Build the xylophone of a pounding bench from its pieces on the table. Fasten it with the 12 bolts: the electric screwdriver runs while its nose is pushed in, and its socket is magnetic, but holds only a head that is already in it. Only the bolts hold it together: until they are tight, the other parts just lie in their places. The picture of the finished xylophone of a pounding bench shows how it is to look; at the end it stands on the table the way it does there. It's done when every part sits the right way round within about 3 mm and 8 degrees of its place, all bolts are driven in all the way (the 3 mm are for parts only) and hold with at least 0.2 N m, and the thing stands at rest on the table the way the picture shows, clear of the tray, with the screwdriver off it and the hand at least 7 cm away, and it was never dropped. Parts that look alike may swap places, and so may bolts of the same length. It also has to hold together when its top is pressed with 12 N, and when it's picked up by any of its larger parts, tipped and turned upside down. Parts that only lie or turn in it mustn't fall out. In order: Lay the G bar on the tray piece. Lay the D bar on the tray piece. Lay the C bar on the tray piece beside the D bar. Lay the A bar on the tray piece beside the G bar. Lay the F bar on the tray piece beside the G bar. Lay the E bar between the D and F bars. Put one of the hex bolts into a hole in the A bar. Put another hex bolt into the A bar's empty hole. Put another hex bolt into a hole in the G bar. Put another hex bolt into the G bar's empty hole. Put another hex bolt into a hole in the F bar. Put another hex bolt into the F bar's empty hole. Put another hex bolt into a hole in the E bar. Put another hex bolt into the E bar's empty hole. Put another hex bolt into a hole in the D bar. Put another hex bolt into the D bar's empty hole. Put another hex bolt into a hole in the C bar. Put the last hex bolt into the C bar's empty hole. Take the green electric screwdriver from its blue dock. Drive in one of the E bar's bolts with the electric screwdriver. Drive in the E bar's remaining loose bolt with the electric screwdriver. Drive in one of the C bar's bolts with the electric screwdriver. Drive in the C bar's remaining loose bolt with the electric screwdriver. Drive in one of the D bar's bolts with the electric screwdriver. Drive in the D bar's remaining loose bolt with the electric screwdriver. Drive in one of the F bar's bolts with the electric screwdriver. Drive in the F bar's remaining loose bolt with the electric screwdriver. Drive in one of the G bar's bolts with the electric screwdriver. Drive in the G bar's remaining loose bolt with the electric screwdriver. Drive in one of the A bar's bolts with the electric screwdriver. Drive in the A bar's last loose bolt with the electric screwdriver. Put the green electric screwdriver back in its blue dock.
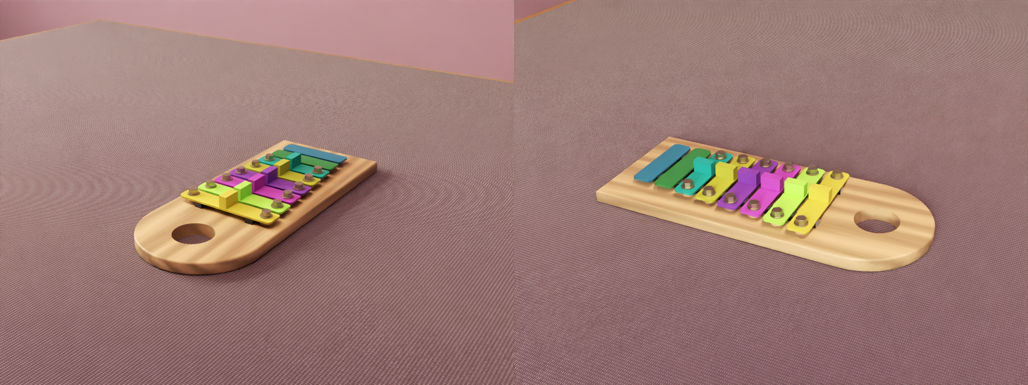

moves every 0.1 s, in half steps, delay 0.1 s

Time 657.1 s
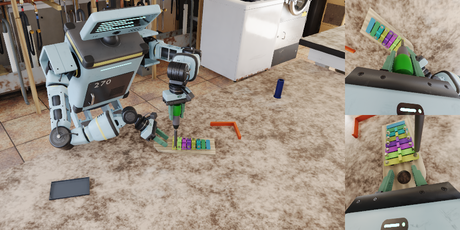C531 R497718555577563496495500400048e383704540 L507677543500600500408500460038e524638616

hold
hold
hold
hold
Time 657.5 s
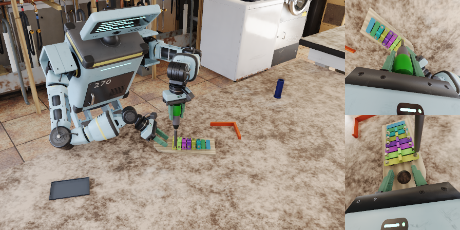C531 R497718555577563496495500400048e383704540 L507677543500600500408500460038e524638616

hold
hold
hold
hold
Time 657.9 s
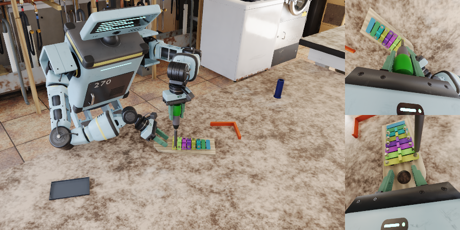C531 R497718555577563496495500400048e383704540 L507677543500600500408500460038e524638616

hold
hold
hold
hold
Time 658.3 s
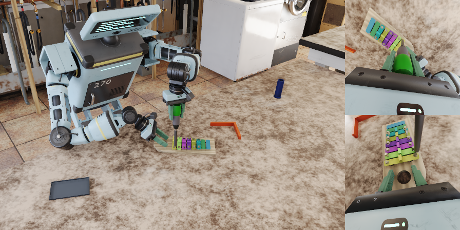C531 R497718555577563496495500400048e383704540 L507677543500600500408500460038e524638616

hold
hold
hold
hold
